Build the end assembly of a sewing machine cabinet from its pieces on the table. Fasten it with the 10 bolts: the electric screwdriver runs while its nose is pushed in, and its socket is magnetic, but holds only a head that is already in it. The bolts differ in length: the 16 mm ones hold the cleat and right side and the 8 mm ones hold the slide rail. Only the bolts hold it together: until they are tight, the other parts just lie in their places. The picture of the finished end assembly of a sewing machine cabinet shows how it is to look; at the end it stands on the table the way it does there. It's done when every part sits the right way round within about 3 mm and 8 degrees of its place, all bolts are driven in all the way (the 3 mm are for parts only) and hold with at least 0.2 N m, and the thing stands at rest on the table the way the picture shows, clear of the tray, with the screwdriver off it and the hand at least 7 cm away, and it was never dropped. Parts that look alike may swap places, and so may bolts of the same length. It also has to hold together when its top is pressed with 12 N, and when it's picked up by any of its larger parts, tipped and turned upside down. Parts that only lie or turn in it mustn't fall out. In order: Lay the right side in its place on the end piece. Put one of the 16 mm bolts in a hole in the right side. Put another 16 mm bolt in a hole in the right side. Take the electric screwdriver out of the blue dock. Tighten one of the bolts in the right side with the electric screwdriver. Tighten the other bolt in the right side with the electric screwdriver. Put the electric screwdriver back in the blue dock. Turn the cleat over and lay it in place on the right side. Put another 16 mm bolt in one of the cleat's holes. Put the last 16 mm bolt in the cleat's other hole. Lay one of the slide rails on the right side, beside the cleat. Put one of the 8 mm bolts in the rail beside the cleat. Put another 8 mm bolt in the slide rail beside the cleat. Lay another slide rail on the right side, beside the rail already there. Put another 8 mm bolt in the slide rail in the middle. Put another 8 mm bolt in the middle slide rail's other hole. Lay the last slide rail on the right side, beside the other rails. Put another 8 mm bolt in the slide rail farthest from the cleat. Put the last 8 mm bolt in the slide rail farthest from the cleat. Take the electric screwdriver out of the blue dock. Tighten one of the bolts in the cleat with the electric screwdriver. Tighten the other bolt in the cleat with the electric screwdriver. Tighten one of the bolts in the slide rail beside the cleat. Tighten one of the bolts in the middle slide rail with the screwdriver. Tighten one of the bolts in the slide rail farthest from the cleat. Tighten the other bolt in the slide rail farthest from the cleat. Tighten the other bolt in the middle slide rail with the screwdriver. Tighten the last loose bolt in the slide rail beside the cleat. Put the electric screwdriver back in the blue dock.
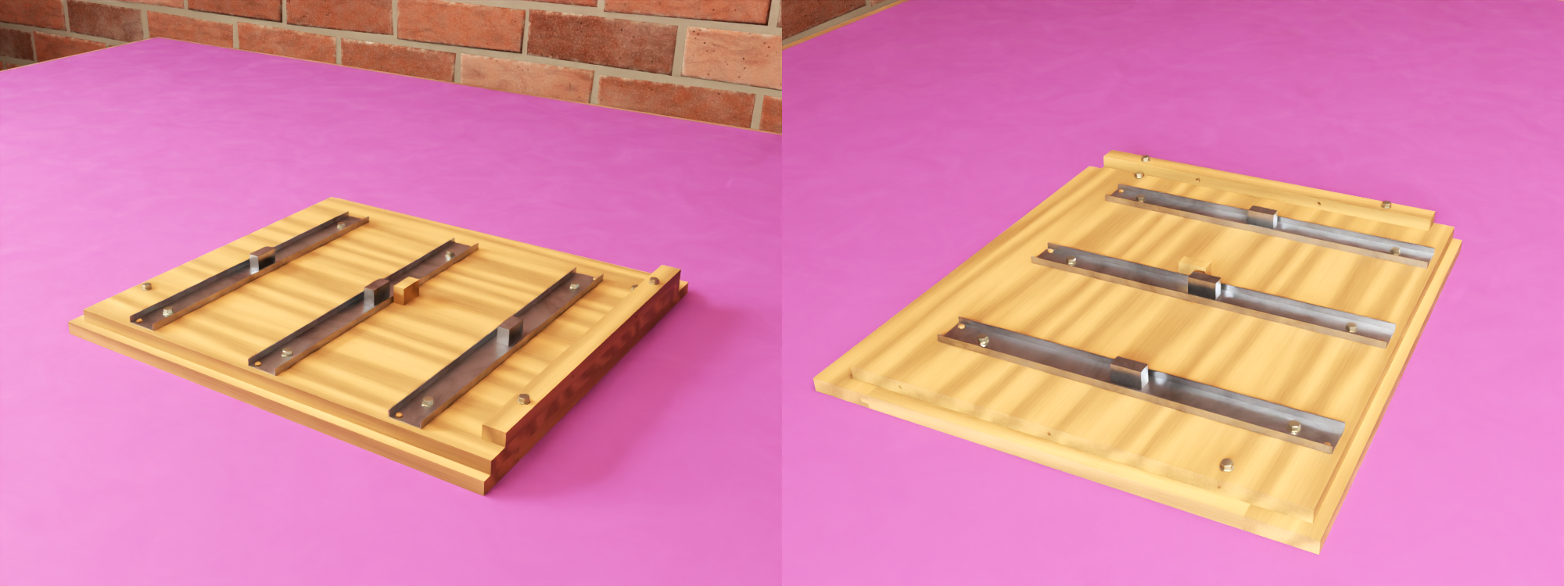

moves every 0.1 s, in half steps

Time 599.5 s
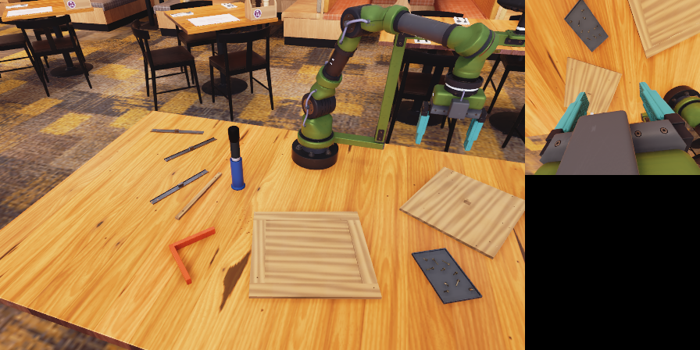C538 R598612419501600500405501531094e556558485

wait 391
R502500501500500500460
R509508505502494501460
R517518510504486505460
R534534517507476508500
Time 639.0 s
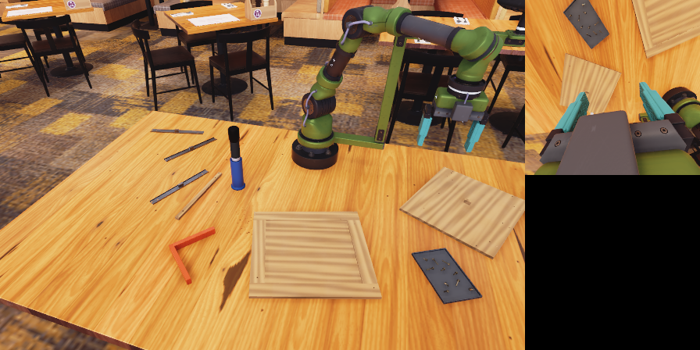C538 R600615421498600501403498524087e557559484

R550548526508466509500
R560562532513458510460
R565570535515454511460e537532464
R566572533516454509470
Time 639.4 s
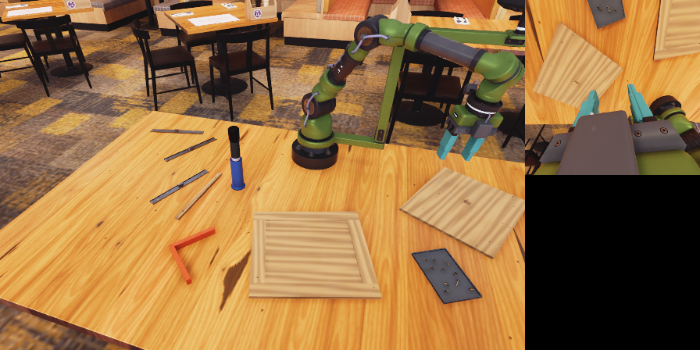C538 R613628428489599509401490492054e565564479

R564574532517456507500e540542458
R565578535518458505500
R563580534517460503500e543556458
R563580534518462501500e541564457
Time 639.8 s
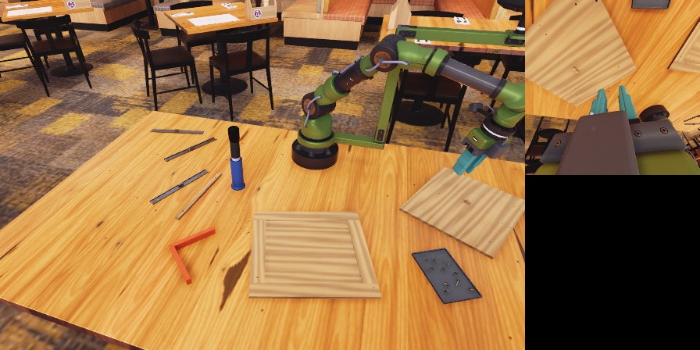C538 R627645435481597517409489461024e574575470

R559582529518466501500e543572458
R559584529518468501500e547582462
R559584529519470499500e552590470
R555578529517474498500e549590480
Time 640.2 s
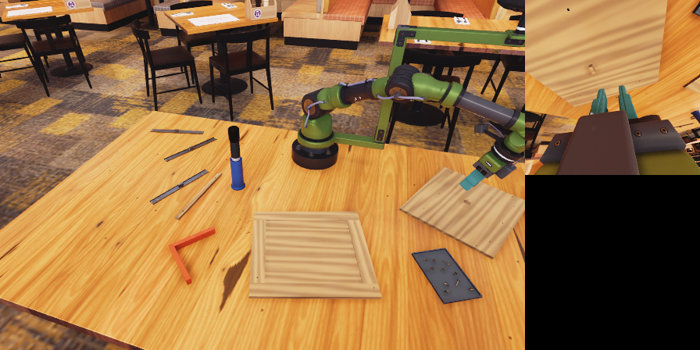C538 R639662441475594525420495440024e585592462

R545570526514478499500e545586489
R533552519512484500500
R524536511507488500500e523552500
R513518505503494499500
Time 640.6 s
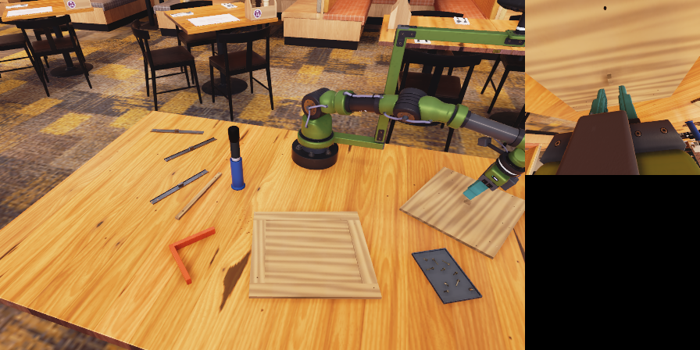C538 R646672445472592529428500431024e592607461

hold
hold
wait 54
R500502500
R500508500
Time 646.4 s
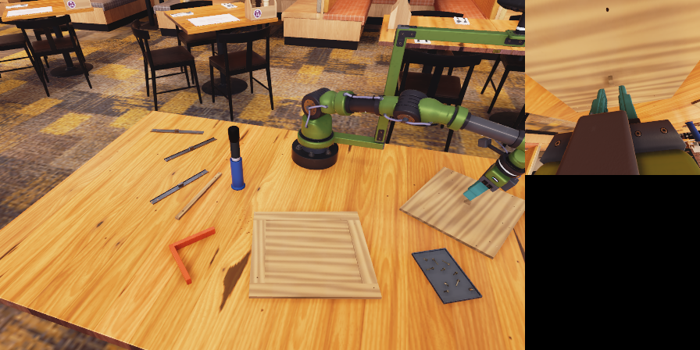C538 R646673445472592529428500431024e593608461

R500516500
R498524499
R498528499502500501500
R500522500
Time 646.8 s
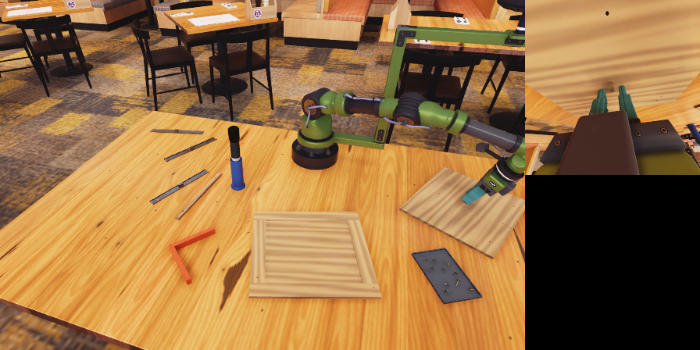C538 R646677445472591530428500431024e593611460

R500514500
R500508500
hold
hold
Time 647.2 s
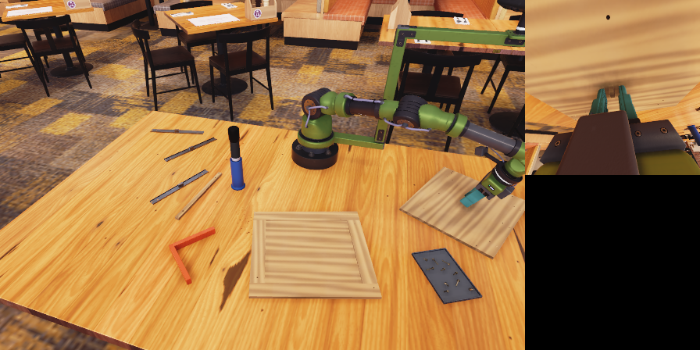C538 R646679445472591530428500431024e593612460

R500498500500500500476
hold
hold
hold
hold
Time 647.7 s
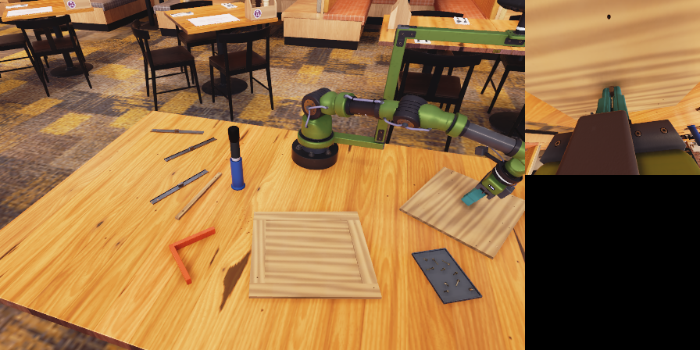C538 R646679445472591530428500431007e593612460

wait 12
R501496498
R499488497
R498476499
R488468497498494499500
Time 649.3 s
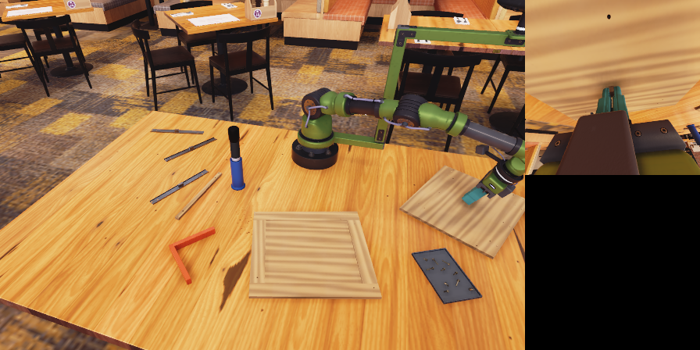C538 R646677445472591530428501431008e593611460

R473462491498486499500
R454466483499476502500
R437474478501466503500
R424482475499460502500e445450480
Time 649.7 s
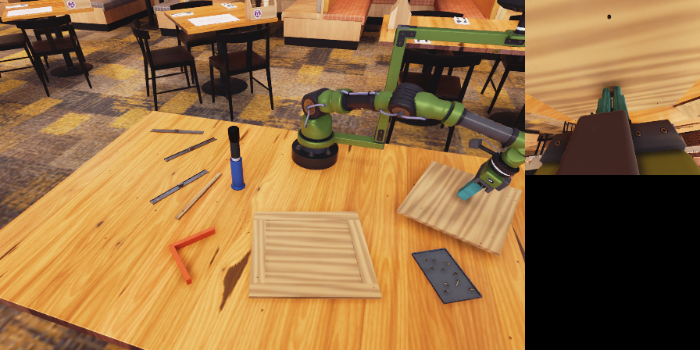C538 R637671441468591525441501420008e586601458

R416486473499458502500
R415488472499456502500
R416488470501454503500
R417488471499454502500
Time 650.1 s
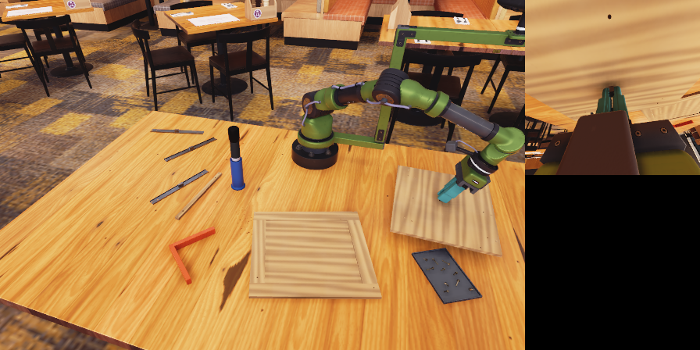C538 R619669435462591513470501405008e573590455

R417488471499456502500
R417488471500456500500
R416490470500456500500
R416492470499456502500
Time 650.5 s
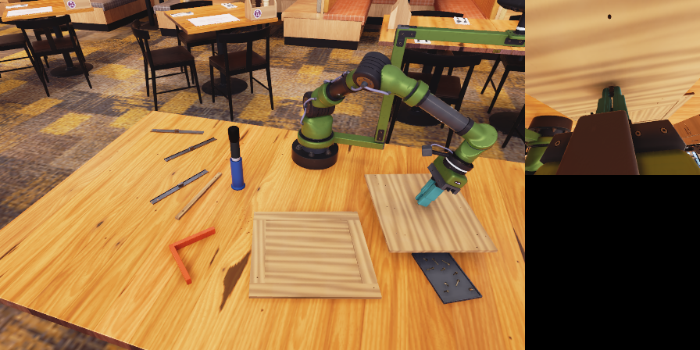C538 R601667429460592500503501400008e559580456

R415494472499456502500e433464512
R415494472499456502500
R416494470497456501500
R417494471497456501500
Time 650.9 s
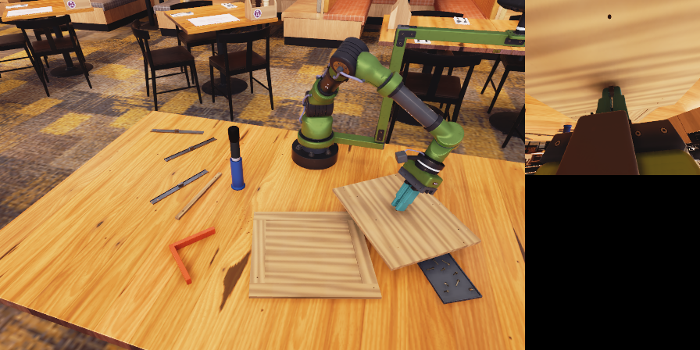C538 R583666423462591486536501407008e545572460

R417496471500458500500
R417498471500458500500
R416500470500458500500
R416500473497456501500
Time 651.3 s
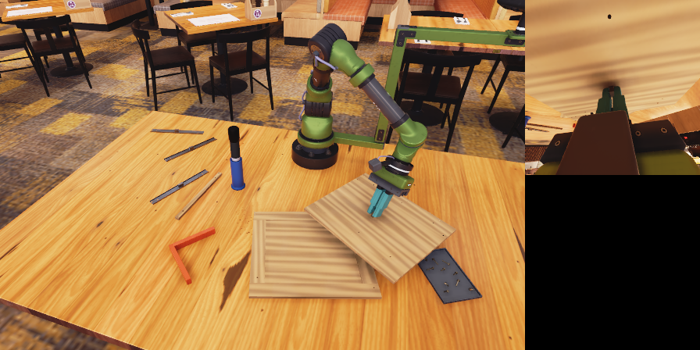C538 R565666417468591475564501424008e532566467

R418498474497456501500e441484538
R419498472500458500500
R418500469500458500500
R418502469498458499500
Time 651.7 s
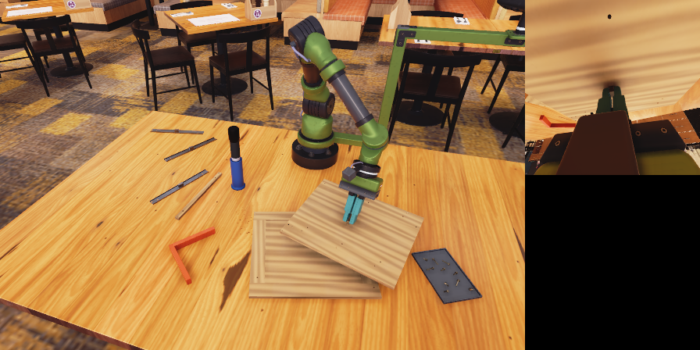C538 R547667411478591466586501449008e520564475

R417504471498458499500
R416504473498460499500
R418504474498460499500
R426508476498462499500
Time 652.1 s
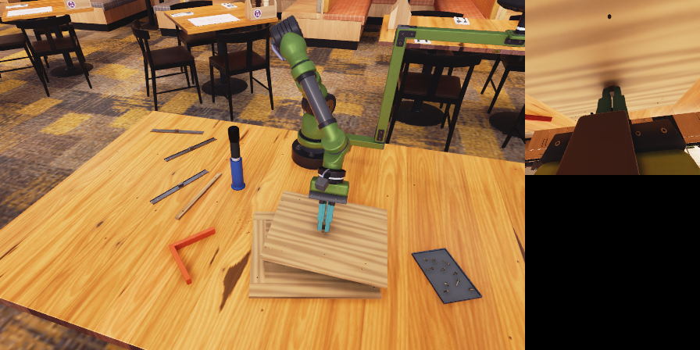C538 R530668405490591460597501478008e508565481

R437514478498466499500
R453518485500476500500
R473522491500486500500
R487520495500494500500
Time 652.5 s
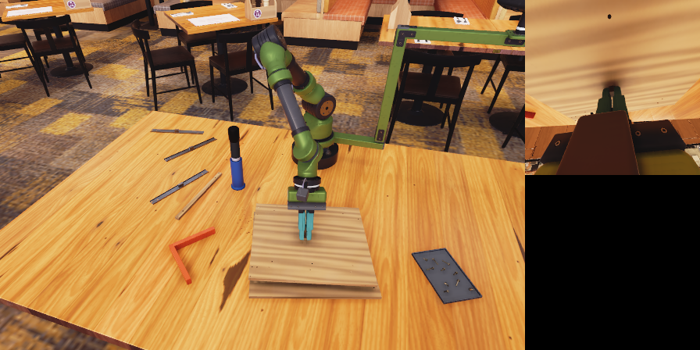C538 R519672401498591459600501497008e498571482

R497514498
hold
hold
R502500501499498497500
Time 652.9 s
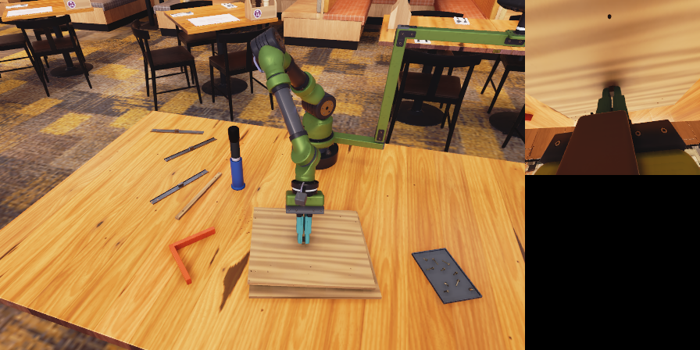C538 R518674401498591459600501497008e497572480

hold
hold
hold
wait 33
R500498500501500498500
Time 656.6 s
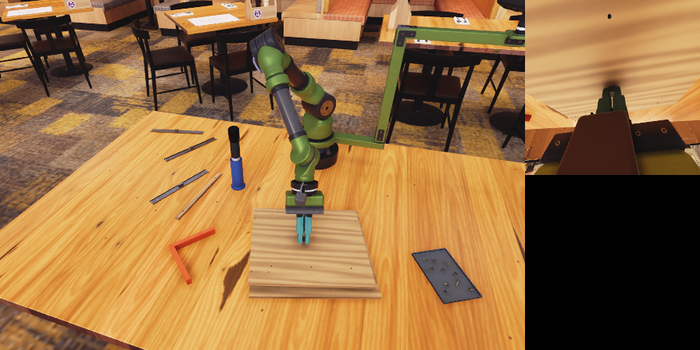C538 R519675401499591459600501498008e497572481

R500500500
R500504500500498496500
R502508501
R502508501499500495500
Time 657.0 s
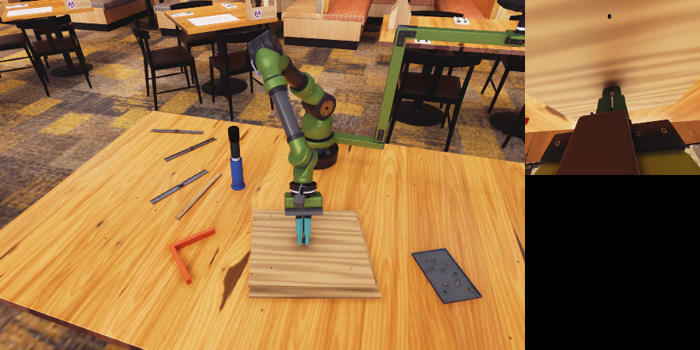C538 R519676401501591459600499499008e495573480

R502506501499500497500
hold
R500500500
R500500500
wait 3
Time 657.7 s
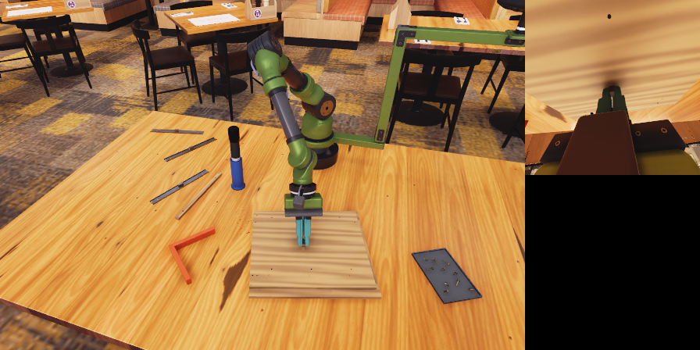C538 R519677401501591459600498499008e495574480

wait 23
R500498500501500498515
R500500500500500500500
hold
hold
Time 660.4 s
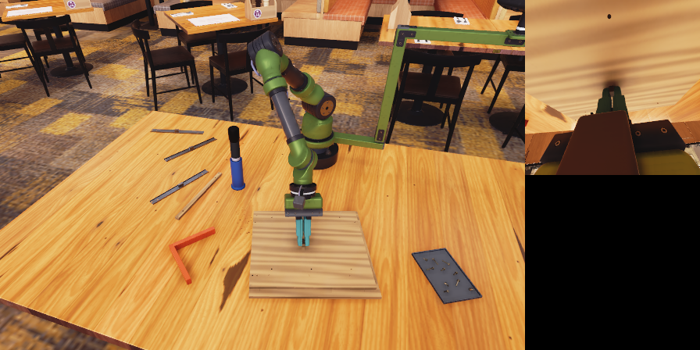C538 R519677401501591459600499499013e495574480

hold
hold
hold
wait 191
R500498500
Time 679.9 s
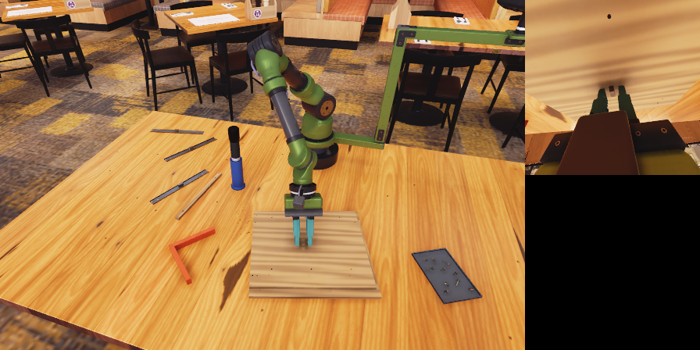C538 R519677401501591459600498499023e495574480

R500496500
R503488499
R506480497
R521474491501504503500e514490499
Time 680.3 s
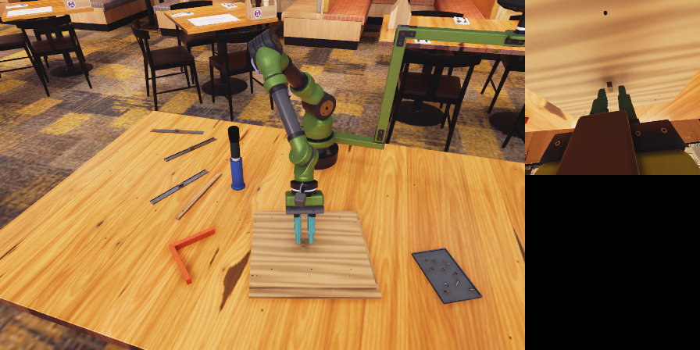C538 R520674401501591459600498499023e495573481

R539474488501508505500
R564478481502512508500
R579484474502516513500
R590488471501518514500
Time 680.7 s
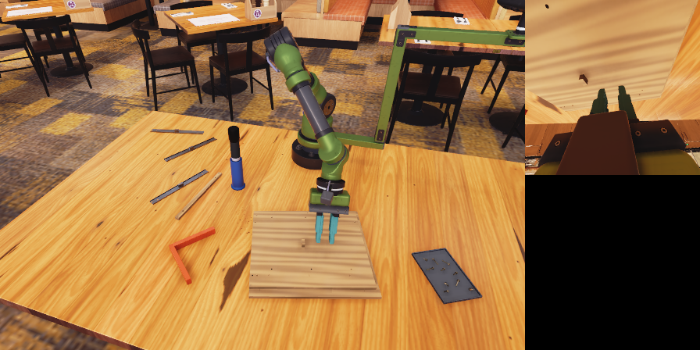C538 R534670396490592461599506489023e506570474

R596488470498520515500e578506441
R598490471496522516500
R598494471493522517500
R598496471490522517500
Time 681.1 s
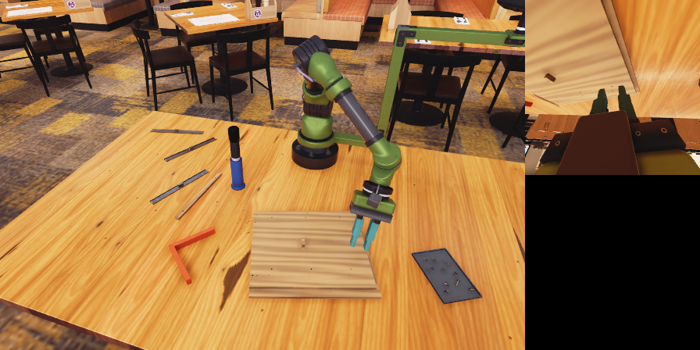C538 R554668390473588461595517473023e524572462

R598498471486522517500
R598502471481522517500e600542454
R599506469477520517500
R600510470473520515500
